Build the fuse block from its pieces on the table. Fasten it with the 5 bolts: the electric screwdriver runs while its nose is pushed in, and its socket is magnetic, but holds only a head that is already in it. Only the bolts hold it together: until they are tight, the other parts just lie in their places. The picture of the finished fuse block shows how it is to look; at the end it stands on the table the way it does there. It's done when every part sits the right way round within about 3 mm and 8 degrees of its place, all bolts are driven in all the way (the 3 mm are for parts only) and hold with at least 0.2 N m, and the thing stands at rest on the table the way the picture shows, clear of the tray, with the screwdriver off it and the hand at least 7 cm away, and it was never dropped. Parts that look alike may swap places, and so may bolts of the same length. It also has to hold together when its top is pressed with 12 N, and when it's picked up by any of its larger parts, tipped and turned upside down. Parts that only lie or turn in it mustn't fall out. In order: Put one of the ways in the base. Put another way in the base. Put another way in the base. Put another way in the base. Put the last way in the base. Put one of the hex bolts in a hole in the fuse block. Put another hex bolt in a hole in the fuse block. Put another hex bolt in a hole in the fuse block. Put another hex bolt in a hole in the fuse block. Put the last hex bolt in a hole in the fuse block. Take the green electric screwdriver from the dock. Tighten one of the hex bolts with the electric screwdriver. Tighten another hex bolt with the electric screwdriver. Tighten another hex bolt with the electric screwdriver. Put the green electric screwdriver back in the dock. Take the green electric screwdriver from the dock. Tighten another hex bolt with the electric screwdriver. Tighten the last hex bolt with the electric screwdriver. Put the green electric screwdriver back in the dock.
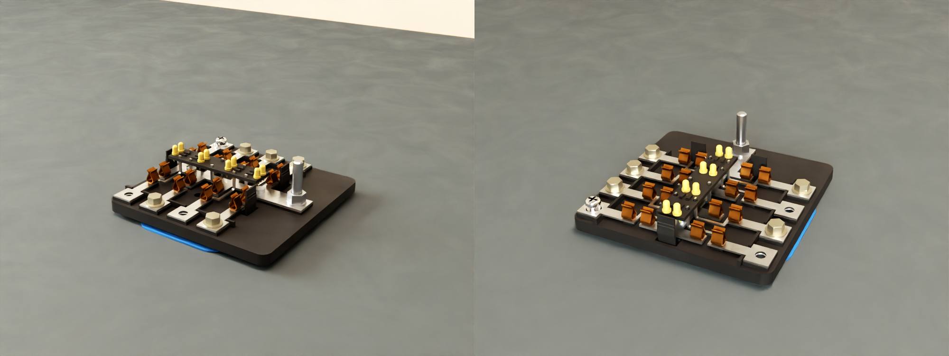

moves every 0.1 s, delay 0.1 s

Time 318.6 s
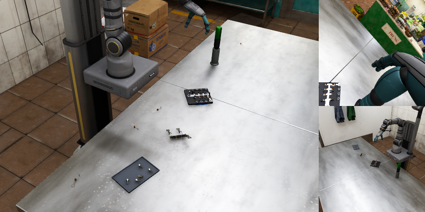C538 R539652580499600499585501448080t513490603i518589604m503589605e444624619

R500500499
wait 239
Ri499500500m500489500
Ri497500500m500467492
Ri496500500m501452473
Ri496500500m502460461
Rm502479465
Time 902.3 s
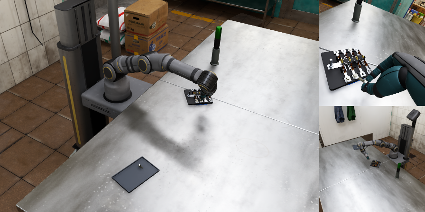C538 R549720550468591527575507566000t513531605i513550605m506537560e489688569

R502500500509519512500
R501501500509519513500
R501501499509519513500
R501501499509519513500
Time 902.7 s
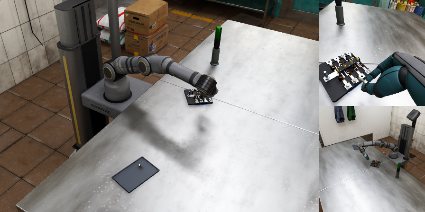C538 R550720550464583543586512549000t513531605i513550605m506537560e489690568

R501501500509519513500
R501501500509519513500
R500501500509519514500
R500501500509518514500
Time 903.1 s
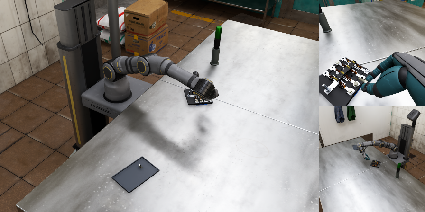C538 R550720551463571560593523529000t513531605i513550605m506537560e488689567

R500500500509518514500t499502500
R500501500510518514500
R500501500510518514500t500502499
R500501500510517514500
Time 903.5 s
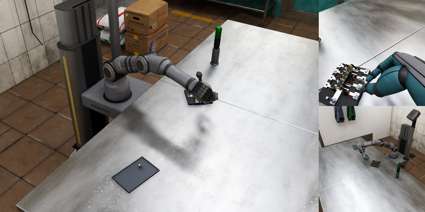C538 R550720551466559573593534515000t512531605i513549605m506537560e487688567

R500501501510517514500
R500501501510517514500
R500501501511517515500
R500501501511517515500
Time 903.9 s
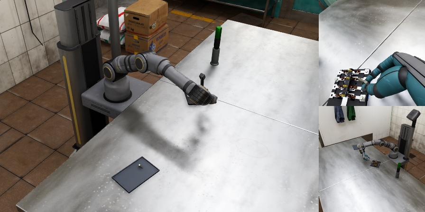C538 R550720552474543586587550501000t512531604i513549605m506537560e486686568

R500502500511517515500
R499502501511517515500
R499501501511516515500
R499501501511516515500
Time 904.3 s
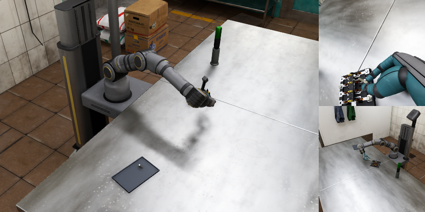C538 R551720552484530594578563494000t512531604i513549605m506537560e485684568

R499501501511516515500
R499501501511516515500
R499501502512516515500
R499502502512516515500
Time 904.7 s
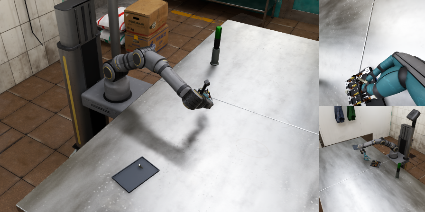C538 R551720553497516599564576489000t512531604i513549605m506537560e484682569

R499501502512516515500e499493507
R499501502512515515500
R499501502512515515500
R499501502512514515500
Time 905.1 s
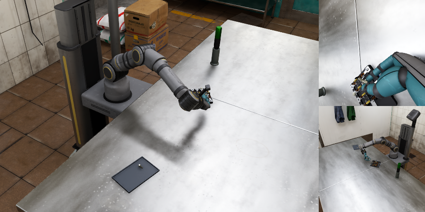C538 R551720554515502599546588491000t512531604i513549605m506537560e483679572

R499501502512514516500
R499501503512514516500
R499500503513514516500
R499500503513514516500
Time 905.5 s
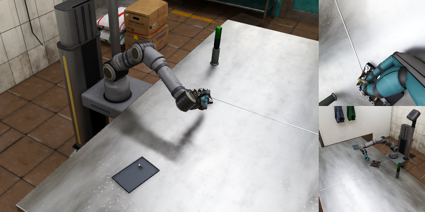C538 R551720555532493595529596498000t512531604i513549605m506537560e482677573

R499500503513514516500
R499500503513514516500
R499500503513514515500
R499500503513514515500
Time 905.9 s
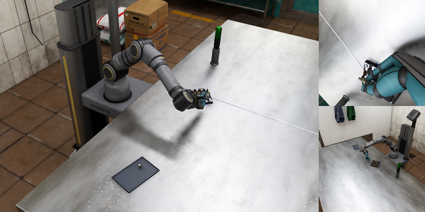C538 R551720555548487587511599509000t512531604i513549605m506537560e481675575

R499500503513513516500
R499500503514513516500
R499500503514513516500
R499500503514513516500
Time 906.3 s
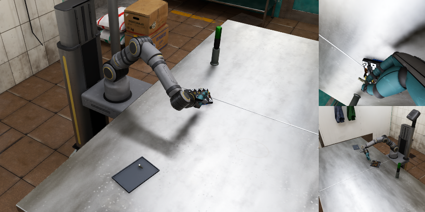C538 R552720556563484576496597524000t512531604i513549605m506537560e479673577

R499500503514513516500
R500499503514513516500
R500499503514513516500
R500499503514513516500
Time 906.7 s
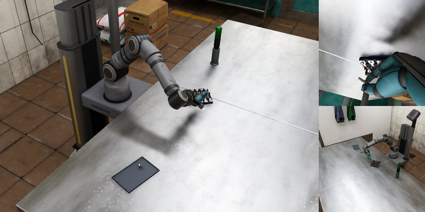C538 R552720557575485565485591538000t512531604i513549605m506537560e478671578

R499499503514512516500
R500499503514512516500
R500499503515512516500
R500499503515512516500
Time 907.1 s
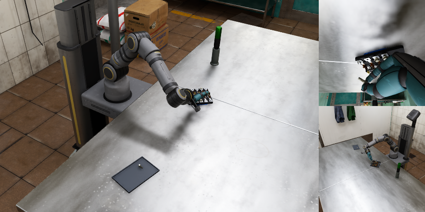C538 R552720558586492550475579556000t512531604i513549605m506537560e477669581

R500499503515512516500
R500499503515511516500
R501498503515511516500
R500498504515511516500
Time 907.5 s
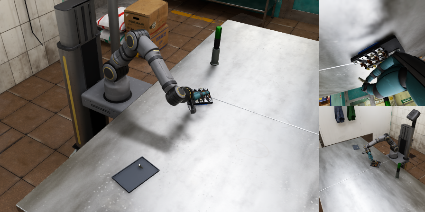C538 R552720558593501537471563572000t512531604i513549605m506537560e476668582

R500498504515511516500
R500498504515511515500
R501498503516511515500
R501498502516511515500
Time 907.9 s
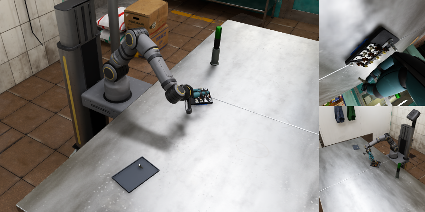C538 R553720559596511527471546584000t512531604i513549605m506537560e475667583

R501498502516511516500
R501498503515511516500
R501498503515511516500
R502498503515511516500e501497506
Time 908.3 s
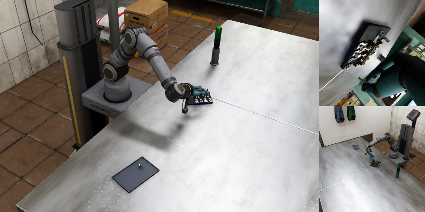C538 R553720560595526517476523594000t512531604i513549605m506537560e474665585

R502498503516511516500
R502501502514510514500
R501504502512508511500
R501508501508506508500
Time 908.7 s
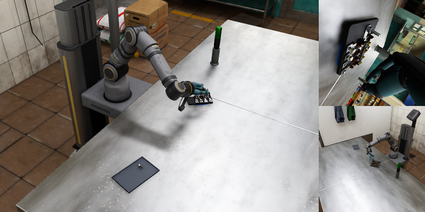C538 R554720561592538512484506599000t512531604i513549605m506537560e475665586

R500511500
R500510500
hold
hold
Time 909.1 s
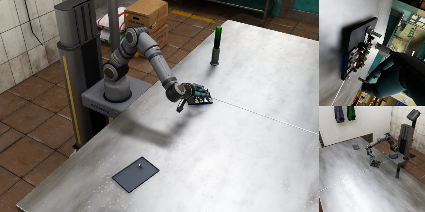C538 R554723561590543511488500599000t512531604i513549605m506537560e476666586

hold
hold
hold
hold
hold
hold
hold
R500500499
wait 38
R500502501
R500505503
R500508505
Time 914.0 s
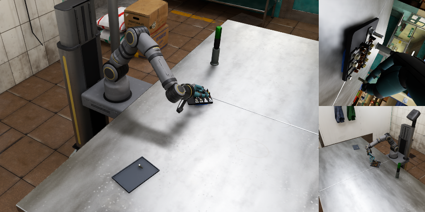C538 R554724561590543511488500599000t512531604i513549605m506537560e476666585

R499510505
R499510503
R500509501
R500507500
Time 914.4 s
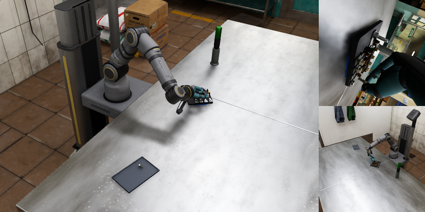C538 R553727562590542511488500599000t512531604i513549605m506537560e476666585

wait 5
R500499500
hold
hold
hold
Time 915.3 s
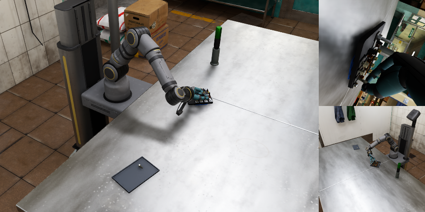C538 R554728562590543511488500599000t512531604i513549605m506537560e477666585

hold
hold
hold
hold
hold
hold
hold
hold
hold
hold
hold
hold
hold
hold
hold
hold
R500500499
hold
R501500499
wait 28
R499500499
hold
hold
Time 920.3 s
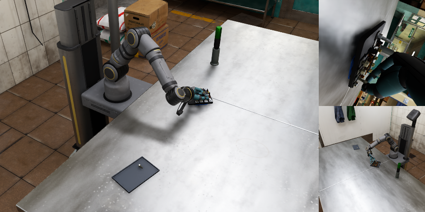C538 R554728562590543511488500599000t512531604i513549605m506537560e477666585

hold
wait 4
Rt501502500
hold
hold
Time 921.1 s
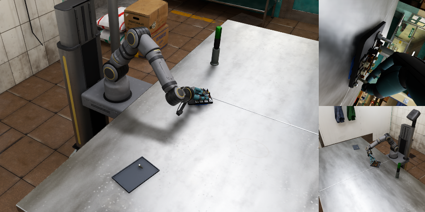C538 R554729562590543511488500599000t513531605i513549605m506537560e477666585

hold
hold
hold
hold
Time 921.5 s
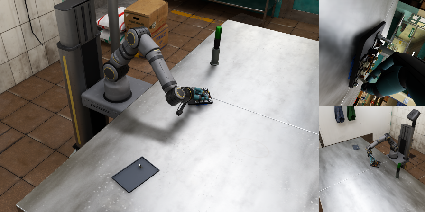C538 R554728562590543511488500599000t513531605i513549605m506537560e477666585

Rt500502499
hold
hold
hold
hold
